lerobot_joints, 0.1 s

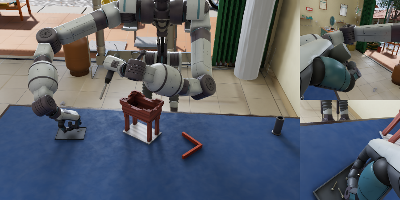R joints 95 60 -87 77 115 -88 -109, 637 -442 772, -7 -8 -99, -54 84 -3, 0, tips 24 51 132, 28 67 134, 9 56 79. L joints 80 6 -46 91 113 -90 -10, 508 -212 1082, -74 -12 -67, 13 94 -31, 0, tips 48 -80 126, 30 -52 80, 7 -50 81. Torso joints 439. Base. Camera 1868 71 1803, -83 -7 -55, -8 100 0
{"right_j1.pos": 94.8, "right_j2.pos": 59.7, "right_j3.pos": -87.1, "right_j4.pos": 77.0, "right_j5.pos": 115.3, "right_j6.pos": -87.5, "right_j7.pos": -108.8, "right_grip.pos": 0, "right_thumb_x.pos": 24.4, "right_thumb_y.pos": 51.0, "right_thumb_z.pos": 131.8, "right_index_x.pos": 27.7, "right_index_y.pos": 67.0, "right_index_z.pos": 134.1, "right_middle_x.pos": 8.9, "right_middle_y.pos": 55.6, "right_middle_z.pos": 78.7, "left_j1.pos": 80.0, "left_j2.pos": 5.6, "left_j3.pos": -46.1, "left_j4.pos": 91.1, "left_j5.pos": 113.1, "left_j6.pos": -90.2, "left_j7.pos": -10.4, "left_grip.pos": 0, "left_thumb_x.pos": 47.7, "left_thumb_y.pos": -80.0, "left_thumb_z.pos": 125.8, "left_index_x.pos": 30.0, "left_index_y.pos": -52.2, "left_index_z.pos": 80.2, "left_middle_x.pos": 7.3, "left_middle_y.pos": -50.2, "left_middle_z.pos": 80.5, "t1.pos": 438.9, "forward.pos": 0.0, "left.pos": 0.0, "turn_left.pos": 0.0}

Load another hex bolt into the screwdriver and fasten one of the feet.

{"right_j1.pos": 95.3, "right_j2.pos": 60.1, "right_j3.pos": -86.7, "right_j4.pos": 77.6, "right_j5.pos": 115.4, "right_j6.pos": -88.4, "right_j7.pos": -108.1, "right_grip.pos": 0, "right_thumb_x.pos": 25.3, "right_thumb_y.pos": 57.6, "right_thumb_z.pos": 128.4, "right_index_x.pos": 28.7, "right_index_y.pos": 59.0, "right_index_z.pos": 130.0, "right_middle_x.pos": 8.9, "right_middle_y.pos": 54.9, "right_middle_z.pos": 79.2, "left_j1.pos": 80.1, "left_j2.pos": 5.6, "left_j3.pos": -46.1, "left_j4.pos": 91.2, "left_j5.pos": 112.9, "left_j6.pos": -90.2, "left_j7.pos": -10.5, "left_grip.pos": 0, "left_thumb_x.pos": 44.5, "left_thumb_y.pos": -89.1, "left_thumb_z.pos": 118.6, "left_index_x.pos": 31.2, "left_index_y.pos": -57.1, "left_index_z.pos": 69.2, "left_middle_x.pos": 6.9, "left_middle_y.pos": -52.2, "left_middle_z.pos": 75.5, "t1.pos": 439.0, "forward.pos": 0.0, "left.pos": 0.2, "turn_left.pos": 0.0}
